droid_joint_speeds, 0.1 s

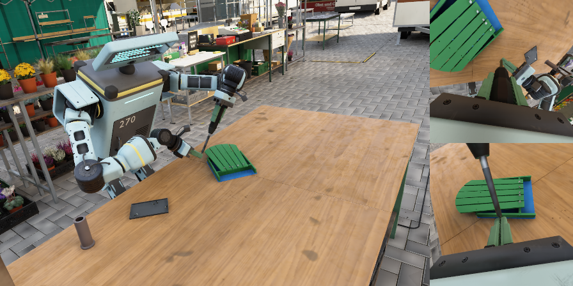R joints 82 32 -73 120 -132 55 19, 454 35 864, 32 69 -65, 91 -42 0, 2. L joints 107 38 -62 94 -71 95 59, 497 126 1007, -22 -47 -85, 5 -88 47, 33. Torso joints 388. Base. Camera 1285 -902 1484, -56 72 -41, 81 58 -9

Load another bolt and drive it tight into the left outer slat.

[0.00, 0.00, 0.00, 0.00, 0.00, 0.00, 0.00, 1.00, -0.01, -0.02, -0.01, 0.01, -0.01, -0.02, 0.03, 1.00, 0.000, 0.000, 0.000, 0.00]
